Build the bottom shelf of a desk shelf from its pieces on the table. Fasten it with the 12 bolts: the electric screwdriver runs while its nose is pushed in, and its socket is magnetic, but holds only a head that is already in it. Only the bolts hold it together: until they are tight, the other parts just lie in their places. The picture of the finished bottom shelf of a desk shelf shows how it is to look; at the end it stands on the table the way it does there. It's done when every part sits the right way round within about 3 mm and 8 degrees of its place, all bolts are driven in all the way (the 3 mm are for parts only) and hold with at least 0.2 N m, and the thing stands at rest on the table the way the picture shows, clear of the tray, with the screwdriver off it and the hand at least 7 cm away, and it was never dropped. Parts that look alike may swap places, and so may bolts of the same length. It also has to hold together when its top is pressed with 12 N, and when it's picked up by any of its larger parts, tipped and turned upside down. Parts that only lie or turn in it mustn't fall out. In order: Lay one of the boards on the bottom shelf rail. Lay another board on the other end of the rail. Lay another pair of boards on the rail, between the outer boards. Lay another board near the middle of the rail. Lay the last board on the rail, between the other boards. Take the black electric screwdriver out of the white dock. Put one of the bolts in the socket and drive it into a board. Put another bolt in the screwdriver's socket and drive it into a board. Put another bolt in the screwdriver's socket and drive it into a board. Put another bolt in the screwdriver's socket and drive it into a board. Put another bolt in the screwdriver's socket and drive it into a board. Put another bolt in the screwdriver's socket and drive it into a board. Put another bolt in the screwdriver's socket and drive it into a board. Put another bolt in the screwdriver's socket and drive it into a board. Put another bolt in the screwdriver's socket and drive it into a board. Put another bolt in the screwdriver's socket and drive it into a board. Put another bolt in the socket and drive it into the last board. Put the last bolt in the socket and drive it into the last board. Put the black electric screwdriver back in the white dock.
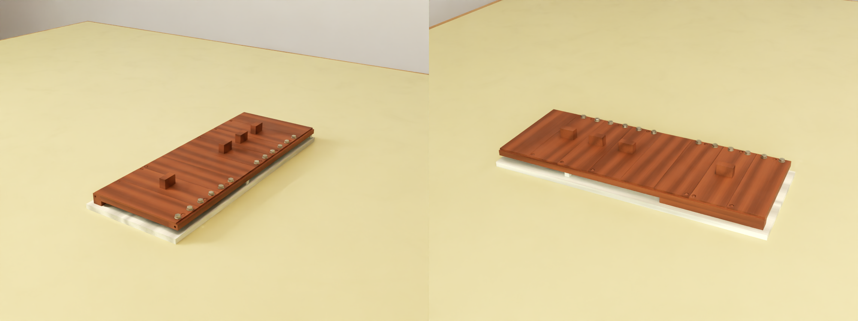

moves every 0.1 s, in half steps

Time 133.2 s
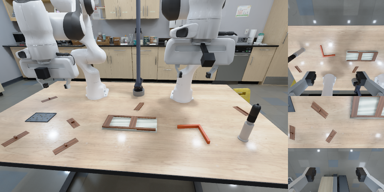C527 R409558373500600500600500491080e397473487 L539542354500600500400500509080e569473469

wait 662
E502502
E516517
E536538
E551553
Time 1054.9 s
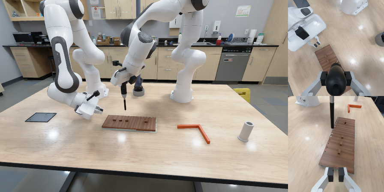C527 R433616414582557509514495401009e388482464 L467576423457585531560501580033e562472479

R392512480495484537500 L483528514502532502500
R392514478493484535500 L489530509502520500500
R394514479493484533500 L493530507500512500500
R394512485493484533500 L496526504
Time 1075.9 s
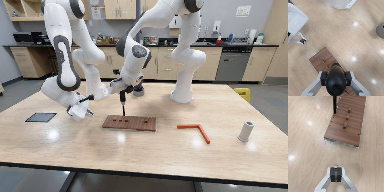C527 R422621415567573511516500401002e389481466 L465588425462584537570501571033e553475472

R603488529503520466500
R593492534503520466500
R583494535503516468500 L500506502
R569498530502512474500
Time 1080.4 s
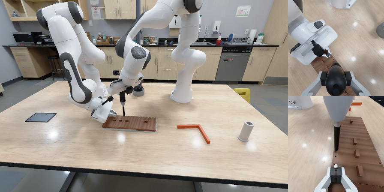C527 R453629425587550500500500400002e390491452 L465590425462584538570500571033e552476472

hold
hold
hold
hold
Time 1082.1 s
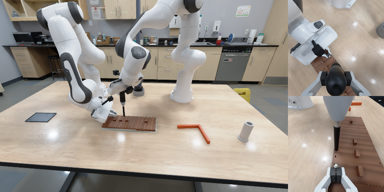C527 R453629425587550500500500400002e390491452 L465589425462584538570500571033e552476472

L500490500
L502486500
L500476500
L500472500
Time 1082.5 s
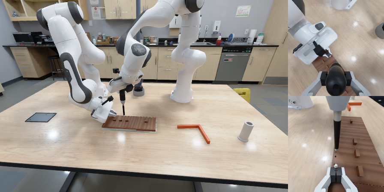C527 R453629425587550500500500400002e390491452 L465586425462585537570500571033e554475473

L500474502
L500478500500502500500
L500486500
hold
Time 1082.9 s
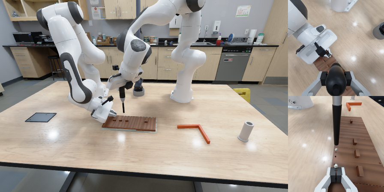C527 R453629425587550500500500400002e390491452 L465582425462585538571500570033e556474474

hold
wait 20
R500498502 L500494500
R500492502 L500486500
R504480500 L502468498500498500500
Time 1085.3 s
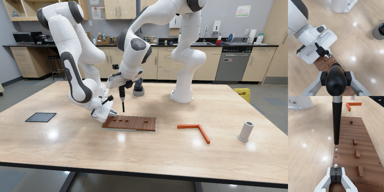C527 R453628425587550500499500400002e391490452 L465581425462584538571500570033e556474475

R510470495500500496500 L506454497500494500500
R523466488499498490500 L517438488500482500500
R536468481501498484500 L528430479500468500500
R554468475500500478500 L536432471500456500500
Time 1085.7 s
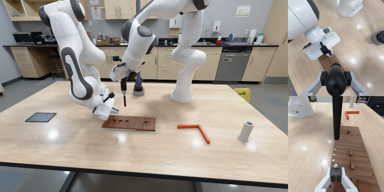C527 R459621422590543500500500400002e392488455 L469568422456584531557500582033e565472481

R566466472500500474500 L537446469500452500500
R568468472500500474500 L533462469500458500500
R560472477500500476500 L528474475500466500500
R547478484500502482500 L517490484500480498500
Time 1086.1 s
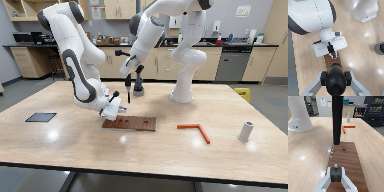C527 R472614417596527500500500400002e392491451 L475561416449584517531500595033e573471489

R535482489501502490500 L507504491500490498500
R524486494499500494500 L502508498
R516490499
R508494499
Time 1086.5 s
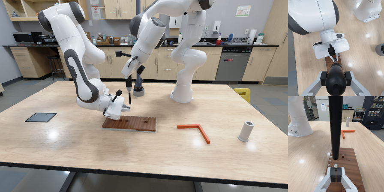C527 R477612416597523500500500400002e393492450 L476562416450585516529500596033e573471489

hold
hold
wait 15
L502500500
L500504500
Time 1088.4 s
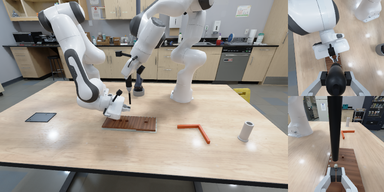C527 R477611415597523500500500400002e393492450 L476562416450585516529500596033e573471489

L500508498
L500512498500498500500
L500512498
L500512500
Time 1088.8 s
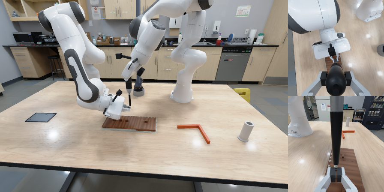C527 R477611415597523500500500400002e393492450 L476565416449585515528500596033e572471488

L498510500
L500508500
L500504500
hold
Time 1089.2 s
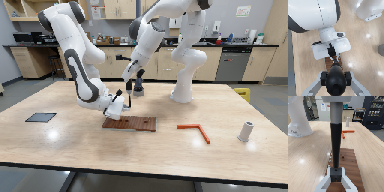C527 R477611415597523500500500400002e393492450 L476566416449585515528500596033e571471487

L502500500
L500500498500496500500
L500500498500492500500
hold
L500500498498498502500
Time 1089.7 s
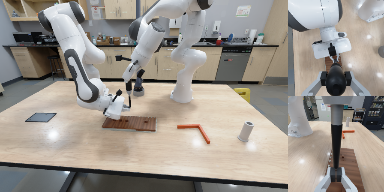C527 R477612415597523500500500400002e393492450 L476567415449585514525499597033e571471487

L502500498498502500500
L504498498498506500500
R500500502 L504498500498510500500
L502498502498510500500
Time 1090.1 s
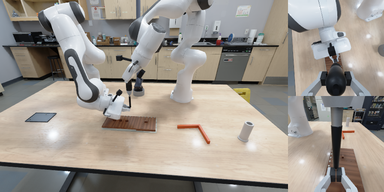C527 R477611415597523500500500400002e393492451 L476567415449585516529500596033e571471487

L500498502
L498498502
L498498500
L498498498500494500500
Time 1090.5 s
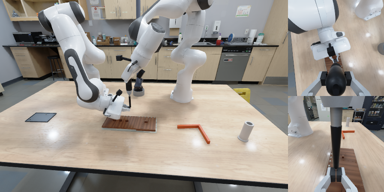C527 R477611416597523500500500400002e393492451 L476567416450585516531500595033e571471487

L500498496
hold
L502498498
hold
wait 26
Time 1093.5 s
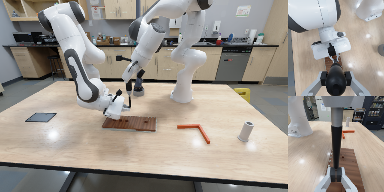C527 R477611415597523500500500400002e393492451 L476567415449585516528499596033e571471487

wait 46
R500500500500500500515
R500500500500500500508
hold
hold
hold
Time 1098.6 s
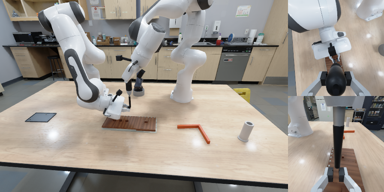C527 R477611416597523500500500400009e393492451 L476567415449585515528500596033e571471487

hold
hold
hold
hold
R496500500
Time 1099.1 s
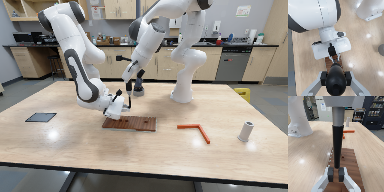C527 R477611415597523500500500400009e393492451 L476567415449585515528500596033e571471487

R490502501
R480504500
R470504499
R468502499
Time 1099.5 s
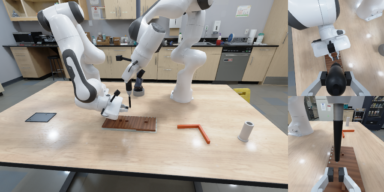C527 R473612416597523500500500400009e391492451 L476567415449585515528500596033e571471487

R474500500
R472500500502500502500 L496502502
R460502502502500504500 L491506507500504500500
R444502503507500511500 L477514514500510500500
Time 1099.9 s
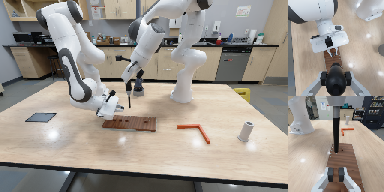C527 R466612416597524500500501400009e389490453 L475567416449585516529500596033e571471486

R430504506514500519500 L464522521500514500500
R417506509519500528500 L451530531500520500500
R403512513523500534500 L443536535500524500500
R396512509525500538500 L451538531500520500500
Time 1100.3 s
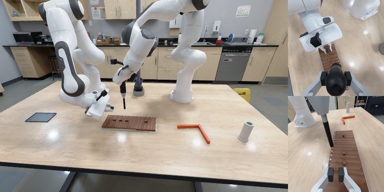C527 R449614418591542504498514401009e389484461 L465574422452585523543500590033e563472481

R392514504526502540500 L466536521500514502500
R393514495524504540500 L479532514500510502500
R394516487521506538500 L489530507
R396516483519506538500 L494526503500502500500
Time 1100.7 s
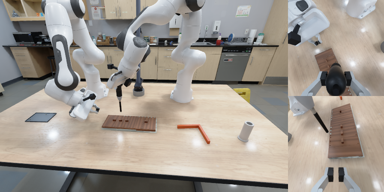C527 R426617417577563511489530405009e389480468 L460581425454585527550500587033e556474477

R396512479517508539500 L498522500
R396510481516510539500 L500514500
R394512485515510537500
R395514493513512535500
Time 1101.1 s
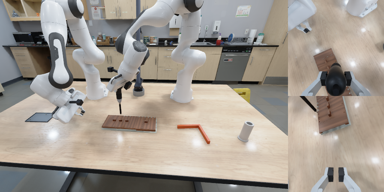C527 R404619414559580515473537411009e387480470 L459585425454584527550500587033e554474475

R392514500509514535500
R392512508507514536500
R391510514505514534500
R393510520503514532500
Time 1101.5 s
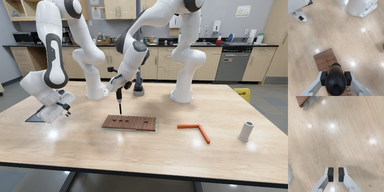C527 R381622415540590515456533417009e384479471 L459585425454585527550500587033e554474475

R393512522501516530500
R394514524499518528500
R394516530497518528500
R397514537496518526500
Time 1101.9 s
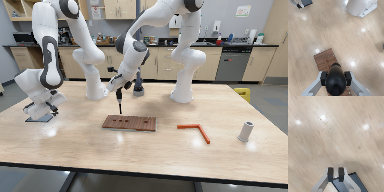C527 R359624420523597510440522423009e381479472 L460584425454585527550500587033e554474475

R399512543494518527500
R406508547492518525500
R418508549492518523500
R432510544494514519500
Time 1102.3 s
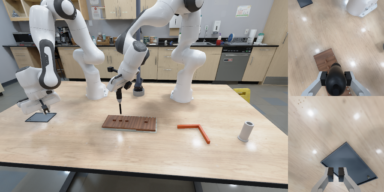C527 R339626430507600504427508432009e377480473 L460584425454585527550500587033e554474475

R447514537493512515500
R468518523
R487520511498504504500
R496514502
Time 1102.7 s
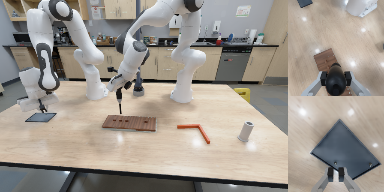C527 R332629435501600500423500436009e372482471 L459584425454585527550500587033e554474475

hold
hold
hold
hold
hold
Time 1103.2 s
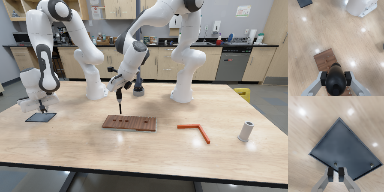C527 R331630435500600500423500436009e372482470 L459584425454585527550500587033e554474475

hold
hold
hold
hold
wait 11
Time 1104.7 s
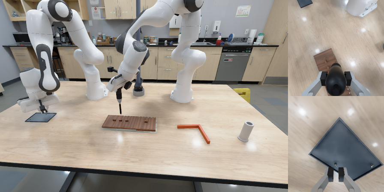C527 R331630435500600500423500436009e372482470 L459584425454585527550500587033e554474475

hold
hold
hold
hold
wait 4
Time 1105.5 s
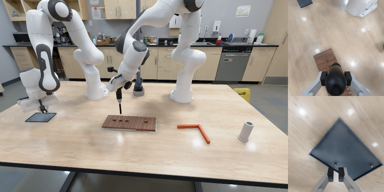C527 R331630435500600500423500436009e372482470 L459584425454585527550500587033e554474475

hold
hold
hold
hold
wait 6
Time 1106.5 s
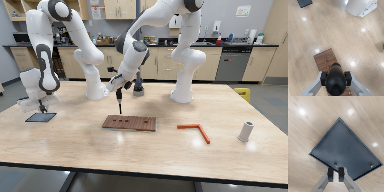C527 R331630435500600500423500436009e372482470 L459584425454585527550500587033e554474475

hold
hold
hold
hold
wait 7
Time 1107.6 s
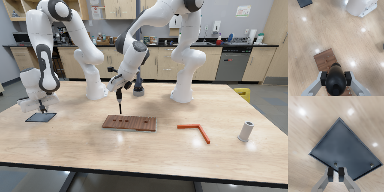C527 R331630435500600500423500436009e372482470 L459585425454585527550500587033e554474475

hold
hold
hold
hold
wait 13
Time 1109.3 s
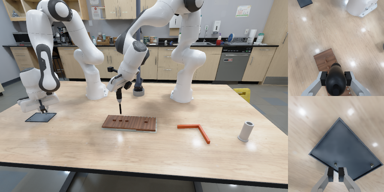C527 R331630435500600500423500436009e372482470 L459585425454585527550500587033e554474475

hold
hold
hold
hold
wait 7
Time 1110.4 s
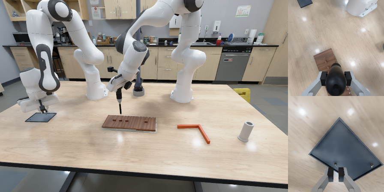C527 R331630435500600500423500436009e372482470 L459584425454585527550500587033e554474475

hold
hold
R500504500500498500500 L502502500
R502510500 L502506498
R502514500500496500500 L502510498
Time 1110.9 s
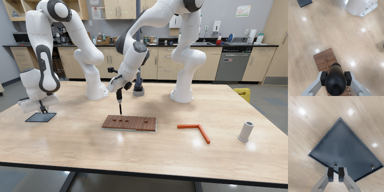C527 R332631435500600500424500435009e371483470 L460586425454585527550500587033e554475475

R502516500 L500508498
R502514502 L500506500
R502510500 L500504502
R500506500 L500504502
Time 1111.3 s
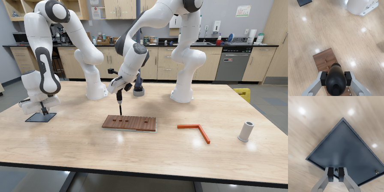C527 R332634435500600500425500434009e369485468 L460587425454585527550500587033e553475474

R500504500 L500504500
R500504500 L500506500
hold
R500502500
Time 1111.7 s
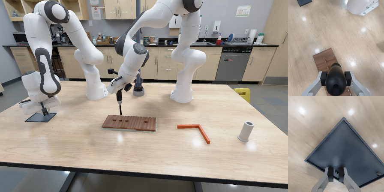C527 R332635435500600500425500434009e369485467 L460587425454585527550500587033e553475474

R500502498
hold
R500502500
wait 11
L500500500
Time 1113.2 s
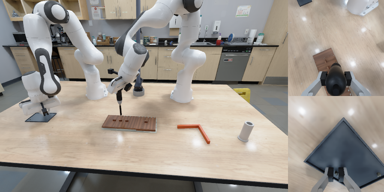C527 R332635435500600500425500434009e368486467 L460587425454585527550500587033e553475474

L502496500
L502496502
L500496502
L498498502
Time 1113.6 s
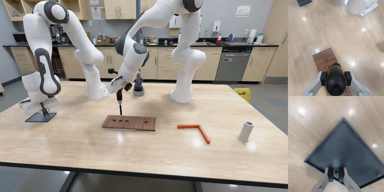C527 R332635435500600500425500434009e368486467 L460587425454585527550500587033e553475475

L500502502
L500504502
L500504500
hold
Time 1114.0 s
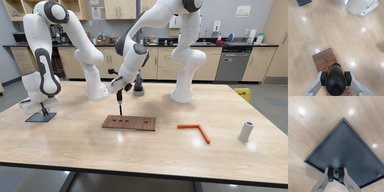C527 R332635435500600500425500434009e368486467 L460588426454585527550500587033e553475474

hold
hold
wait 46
R500500500500500500497
hold
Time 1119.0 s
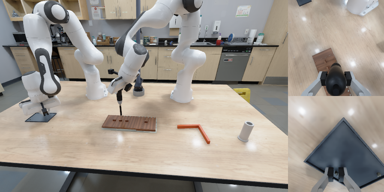C527 R332635435500600500425500434008e368486467 L460588426454585527550500587033e553475474

hold
hold
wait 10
R500500500500498500500
R500498500500494500500
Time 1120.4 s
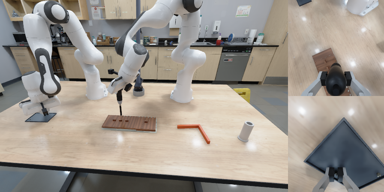C527 R332635435500600500425500434006e368486467 L460588426454585527550500587033e553475474

R500498500500486500500
R500496500500476500500e493496511
R500496500500464500500
R498494500500452500500
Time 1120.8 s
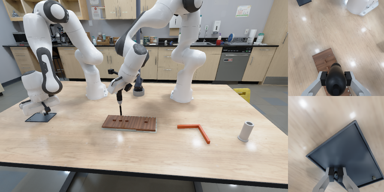C527 R332634435500600500441500419006e367485468 L460588426454585527550500587033e553475474

R500494500500444500500
R500492502500444500500
R500494502500446500500
R500494500500456500500
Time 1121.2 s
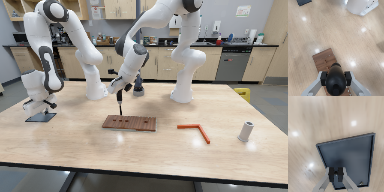C527 R332633436500600501478500402006e367484471 L460588426454585527550500587033e553475474

R500498500500466500500
R498502498498478500500
R498506500500490500500
R500508498500496500500
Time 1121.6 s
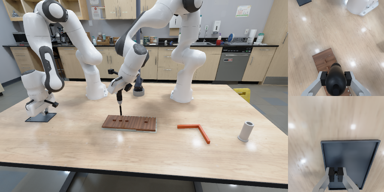C527 R332633435500600500493500400006e365484471 L460588426454585527550500587033e553475474

R500508500
R500506500
R500504500
hold
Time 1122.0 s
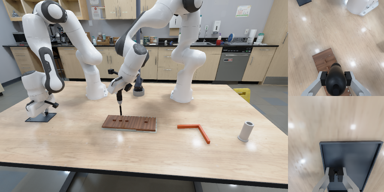C527 R332635435500600500493500400006e364485470 L460588426454585527550500587033e553475474

R502502500500500500504
hold
hold
hold
